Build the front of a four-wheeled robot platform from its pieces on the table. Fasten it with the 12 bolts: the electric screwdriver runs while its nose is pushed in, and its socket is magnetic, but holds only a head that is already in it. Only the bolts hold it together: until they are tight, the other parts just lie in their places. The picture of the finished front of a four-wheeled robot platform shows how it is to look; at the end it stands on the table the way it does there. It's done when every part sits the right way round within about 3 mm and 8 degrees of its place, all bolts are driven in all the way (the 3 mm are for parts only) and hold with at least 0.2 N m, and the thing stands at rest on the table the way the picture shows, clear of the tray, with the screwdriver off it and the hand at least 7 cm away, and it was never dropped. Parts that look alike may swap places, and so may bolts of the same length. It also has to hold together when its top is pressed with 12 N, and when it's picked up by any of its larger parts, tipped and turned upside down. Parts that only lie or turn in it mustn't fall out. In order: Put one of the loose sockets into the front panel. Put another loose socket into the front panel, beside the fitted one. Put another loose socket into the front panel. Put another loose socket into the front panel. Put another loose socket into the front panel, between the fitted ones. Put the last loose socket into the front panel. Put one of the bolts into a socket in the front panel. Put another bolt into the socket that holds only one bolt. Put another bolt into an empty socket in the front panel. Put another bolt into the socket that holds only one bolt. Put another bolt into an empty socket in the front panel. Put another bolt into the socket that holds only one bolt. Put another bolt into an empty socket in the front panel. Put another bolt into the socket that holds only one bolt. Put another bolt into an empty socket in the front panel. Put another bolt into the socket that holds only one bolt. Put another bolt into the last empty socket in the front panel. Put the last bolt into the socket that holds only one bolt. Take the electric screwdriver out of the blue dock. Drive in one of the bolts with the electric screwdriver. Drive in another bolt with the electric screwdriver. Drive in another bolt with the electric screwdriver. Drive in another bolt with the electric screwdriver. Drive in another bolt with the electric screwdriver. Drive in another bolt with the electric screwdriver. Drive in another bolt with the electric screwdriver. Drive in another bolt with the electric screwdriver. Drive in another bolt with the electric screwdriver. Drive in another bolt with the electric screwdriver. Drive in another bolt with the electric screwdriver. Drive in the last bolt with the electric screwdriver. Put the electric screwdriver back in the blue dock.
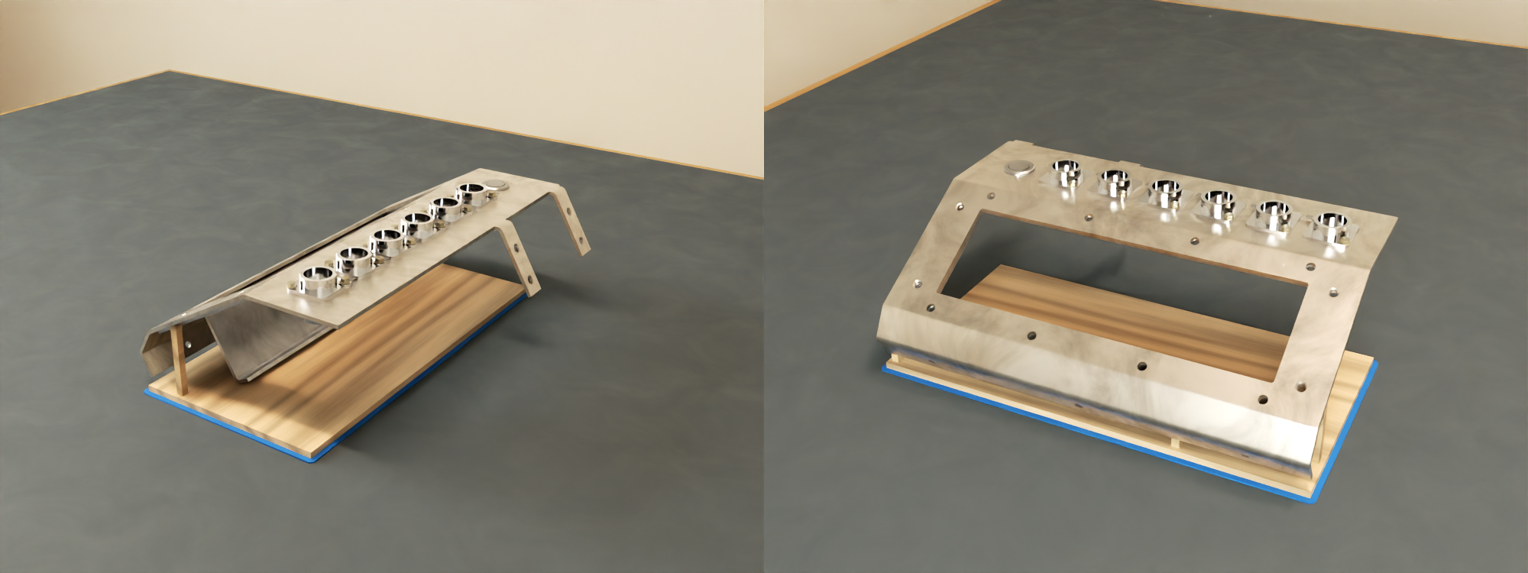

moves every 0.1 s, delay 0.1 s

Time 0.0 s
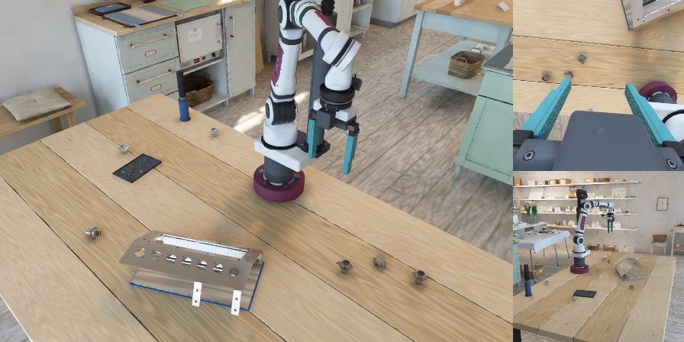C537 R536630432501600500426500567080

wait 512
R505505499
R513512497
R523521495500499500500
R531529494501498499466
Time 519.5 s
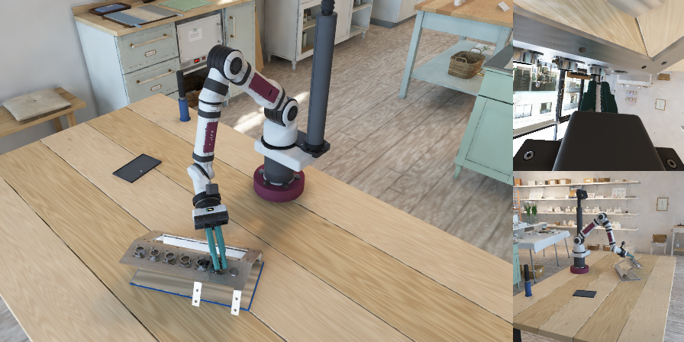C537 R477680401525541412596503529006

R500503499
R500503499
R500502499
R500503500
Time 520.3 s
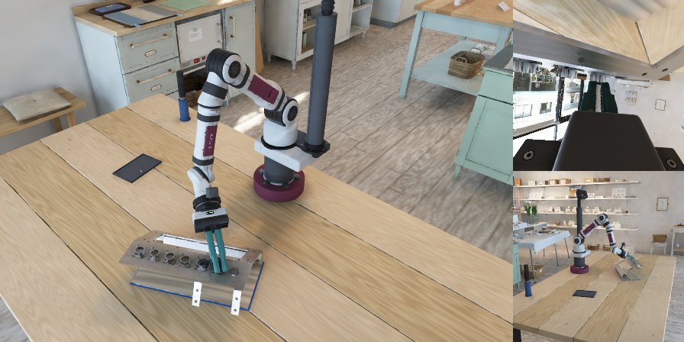C537 R477682400525541412596503529006

hold
hold
hold
hold
R500500500500500500515
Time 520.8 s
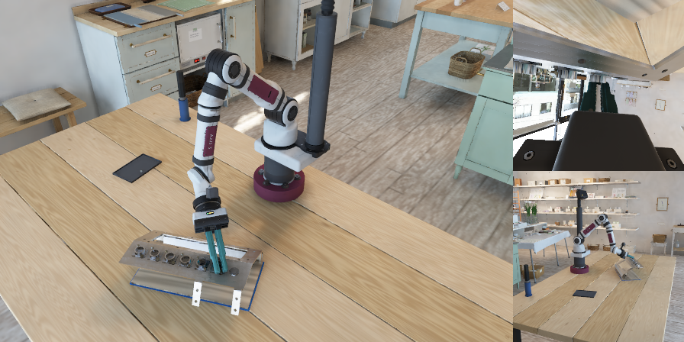C537 R476682400525541412596503529006

R500500500500500500504
hold
hold
hold
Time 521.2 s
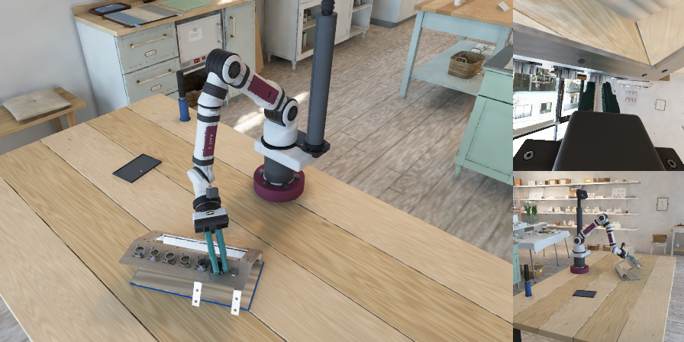C537 R476682400525541412596503529010

hold
hold
hold
hold
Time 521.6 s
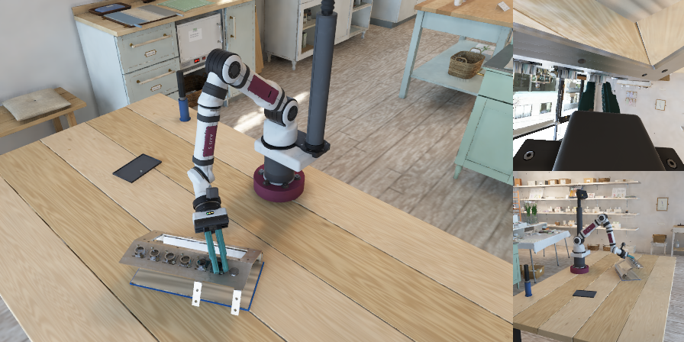C537 R476682400525541412596503529010

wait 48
R499498501
R496491506
R492485513501501500500
R482486526502501500500
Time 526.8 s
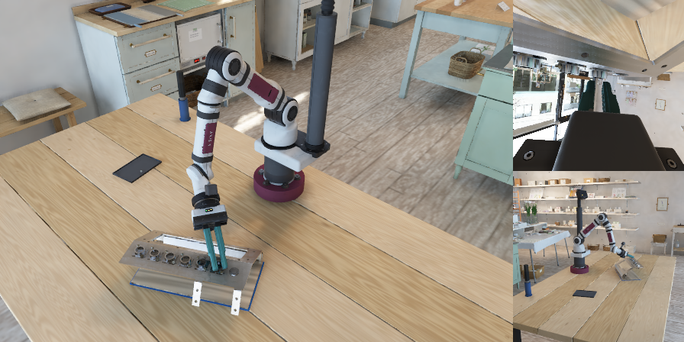C537 R475679403524542412596503528010

R473491537504502499500
R468498543508503499500
R468503545511504500500
R469507545513505501500
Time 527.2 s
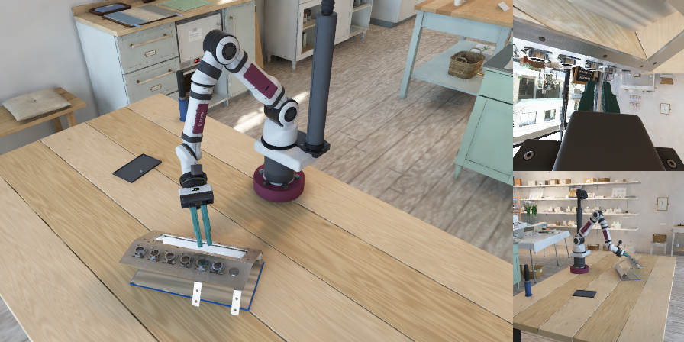C537 R463677420521549416597499524010

R469508545514505501500
R469508546514505500500
R469508547514505500500
R468506550515505500500
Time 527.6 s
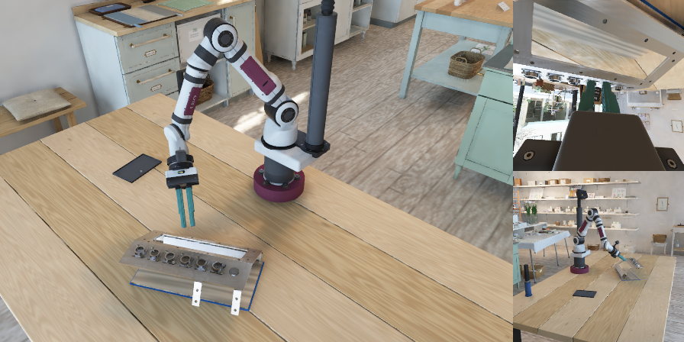C537 R450680439516564425598496517010

R467505551515505501500
R468506551515506501500
R470507550514506501500
R470507551514505500500
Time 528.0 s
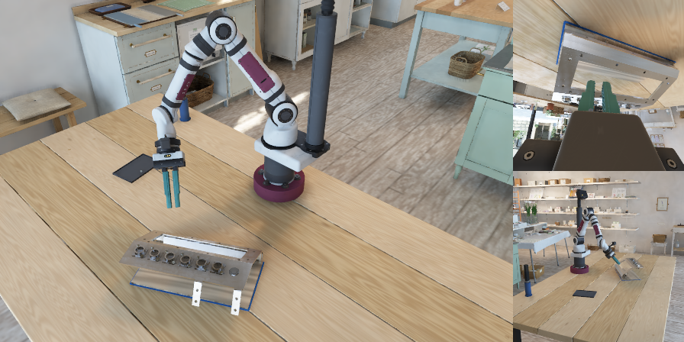C537 R437682460510577437599494508010

R471506551515505500500
R471506552515506501500
R470507552515506501500
R471509552515505501500
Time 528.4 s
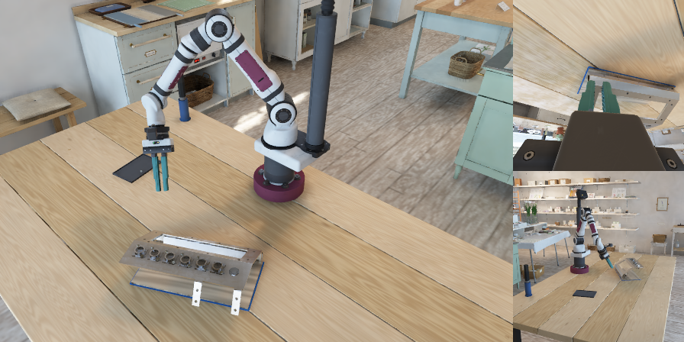C537 R425684480506588452600493500010

R471510552515505501500
R472511552514505500500
R472512552514506500500
R472513553515506501500
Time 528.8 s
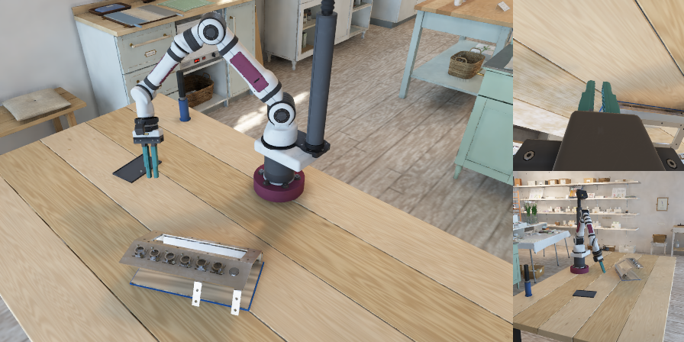C537 R414689502503595469599494491010

R472515553515505501500
R472517552515505501500
R472518551514505501500
R474519548513505501500
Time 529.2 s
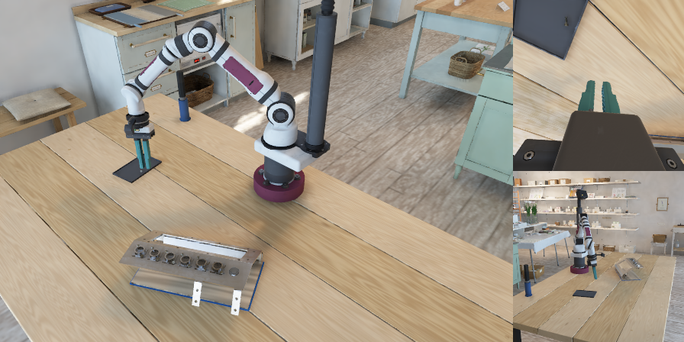C537 R402696523502599487599496484010

R477520544511504501500
R481522535508503501500
R487523526
R494522515
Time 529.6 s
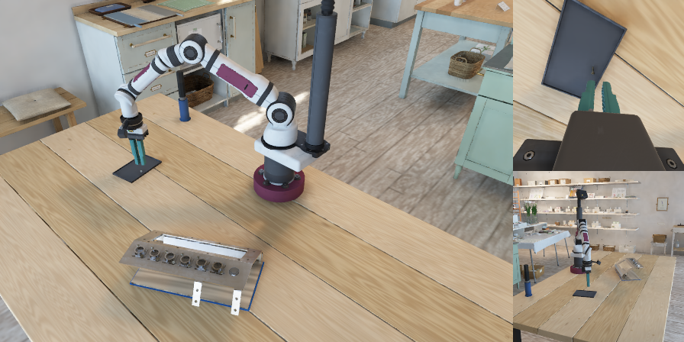C537 R395704537502600497598498479010

R498518506502500501500
R500511501
R500504500501500501500
hold
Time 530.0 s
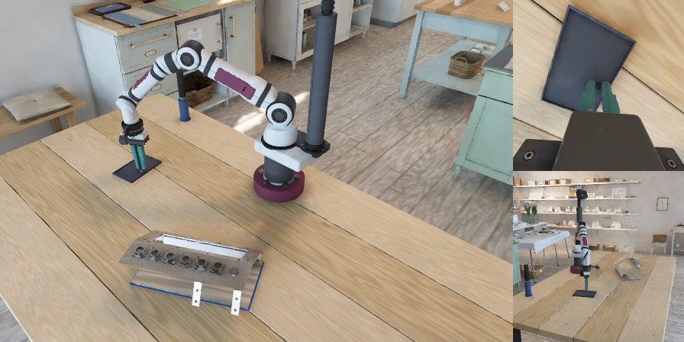C537 R394709539501600499598499479010

hold
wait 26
R500502500
R500504500500499500500
R500504499
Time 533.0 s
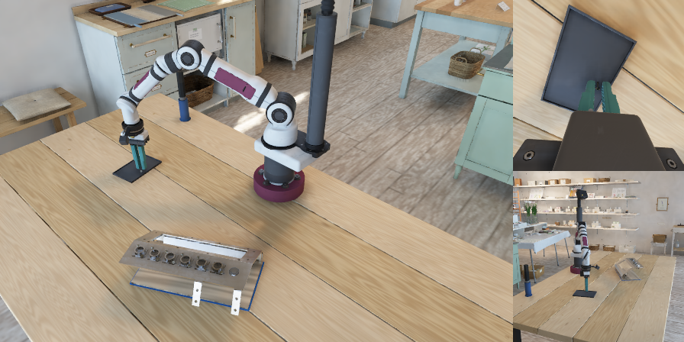C537 R394710539500600499598500479010

R500504499
hold
R499501500
R498500500
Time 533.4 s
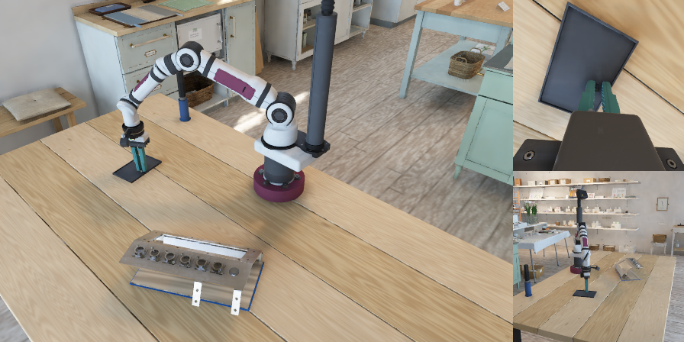C537 R394711539500600499598500480010

hold
R499501500
R499502501
R500502500
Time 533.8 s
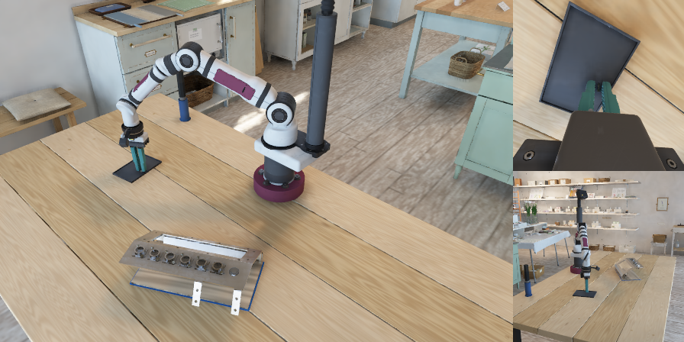C537 R394711539500600499598500480010

R501502500
R501502499
R500503499
R500503499
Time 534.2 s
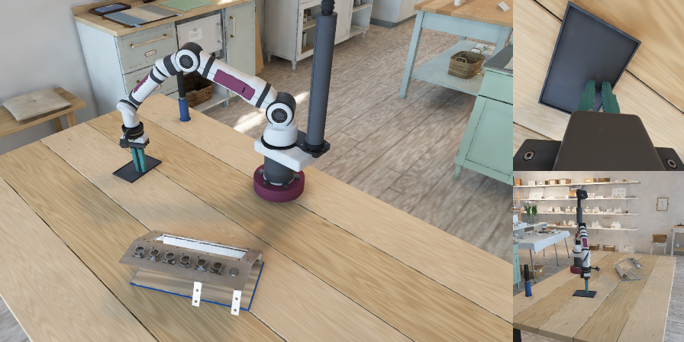C537 R394712539500600499598500480010

R500500500
hold
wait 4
R500500499500500500496
hold
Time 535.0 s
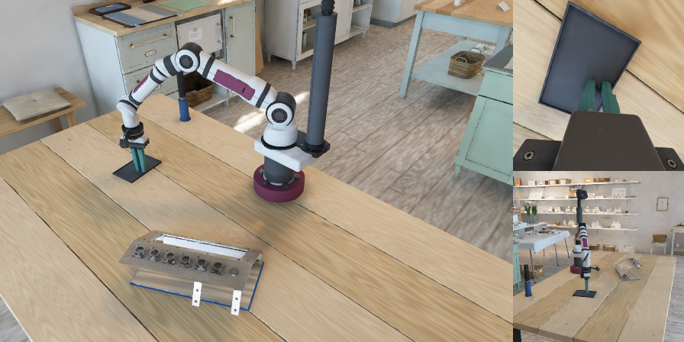C537 R394712539500600499598500480010

hold
hold
hold
R500500500500500500497
hold
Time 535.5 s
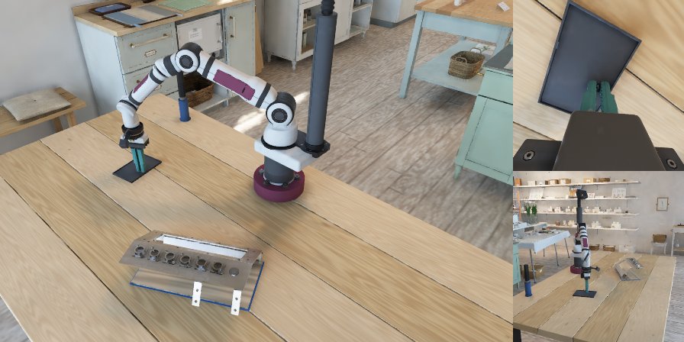C537 R394712538500600499598500480006

hold
R500500500500500500505
hold
hold
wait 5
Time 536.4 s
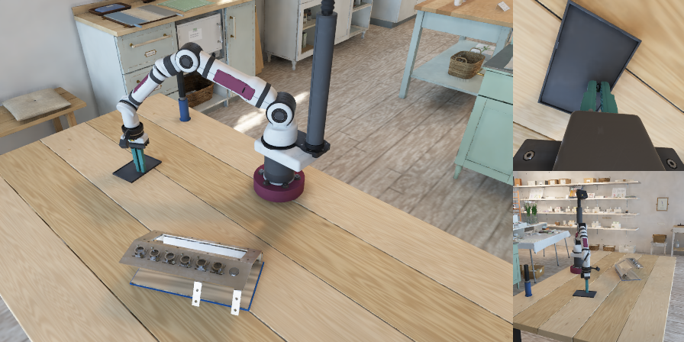C537 R394712538500600499598500480006

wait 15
R500498500
R500496500
R500495502
R499496503
R498497504
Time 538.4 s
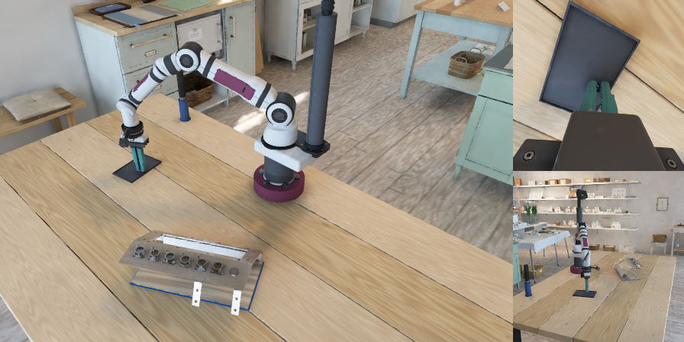C537 R394711539500600499598500480006

R497500504
R497502503
R498504502
R499504501
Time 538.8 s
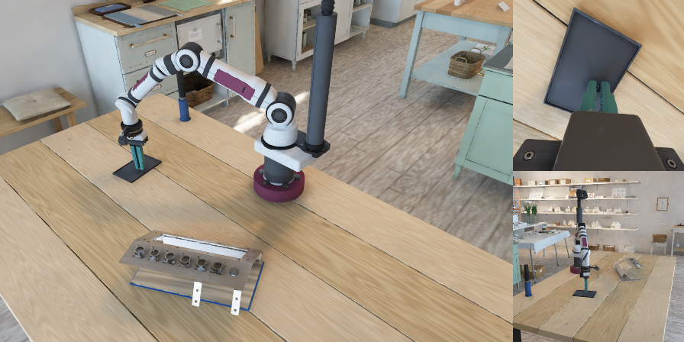C537 R393711540500600499598499480006

R500504501
R500503500
R500502500
R500503500
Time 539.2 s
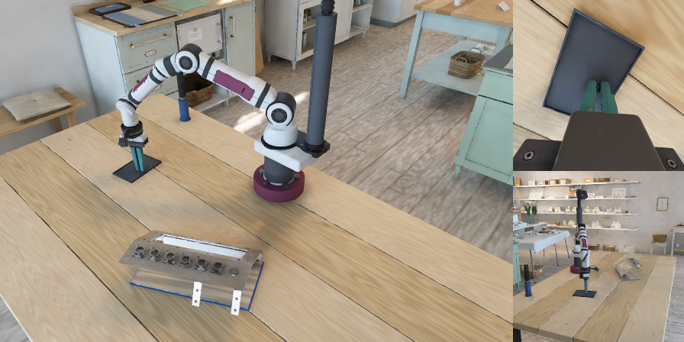C537 R392712541500600499598500480006

R500504500
R500500500500500500514
R500500500500500500507
hold
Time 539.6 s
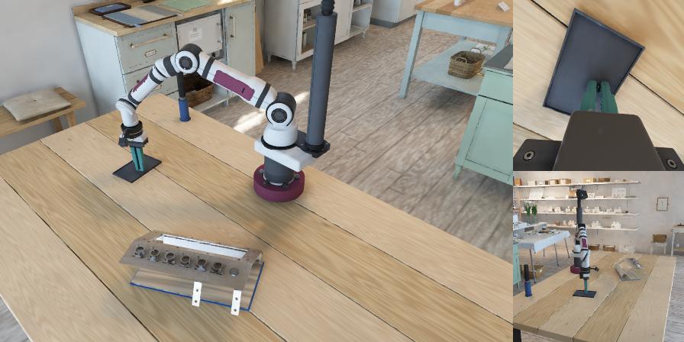C537 R392712541500600499598500480006

hold
hold
hold
hold
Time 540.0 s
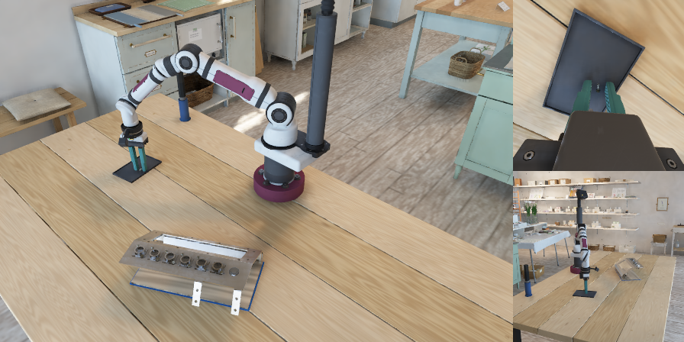C537 R392712541500600499598500480013

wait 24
R500499499
R500498497500501500500
R499499496
R499500495
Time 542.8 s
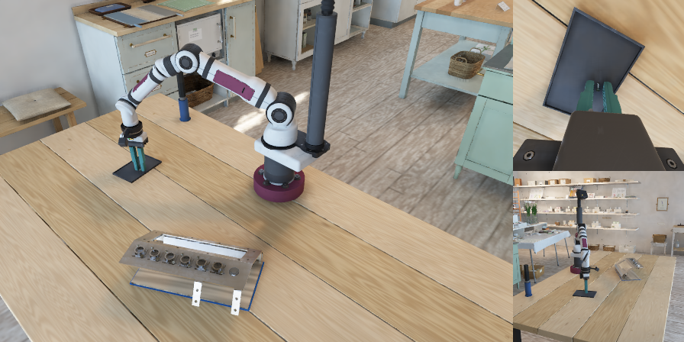C537 R392712540500600499598500479013

R499501494
R499500494
R500501496
R500502499
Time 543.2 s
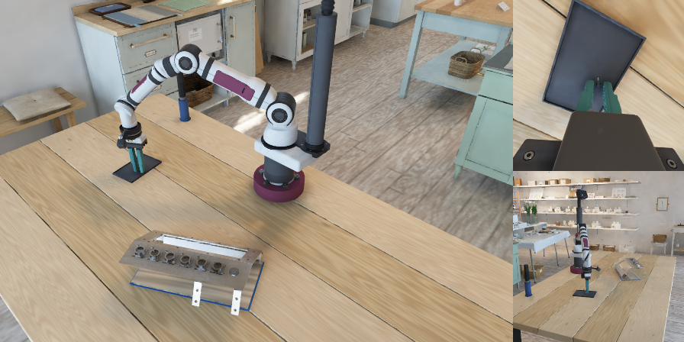C537 R392712538500600499598500479013

R500502500
R500502500
R500504500
R500505500500500500493
R500500500
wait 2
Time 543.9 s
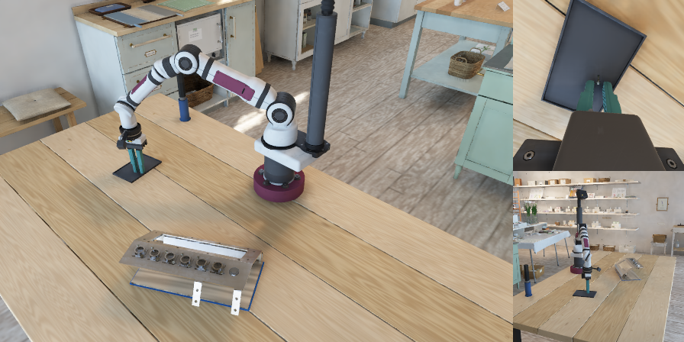C537 R392712537500600499598500479007

hold
hold
hold
R500501500500500500497
hold
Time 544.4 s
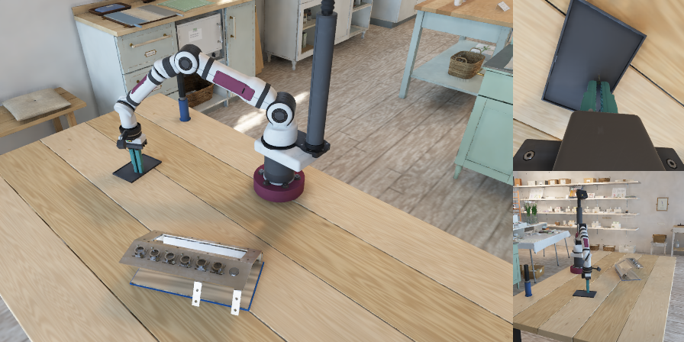C537 R392712537500600499598500479006

R500501500500500500505
hold
hold
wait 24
R501495498
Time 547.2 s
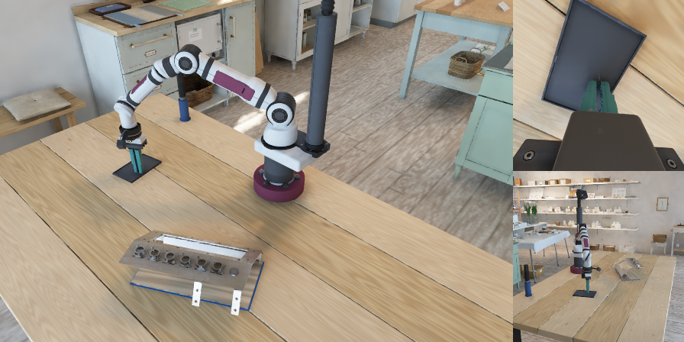C537 R392712537500600499598500479006

R503485495
R508476485497499500500
R515473471494499499500
R521474460490498498500
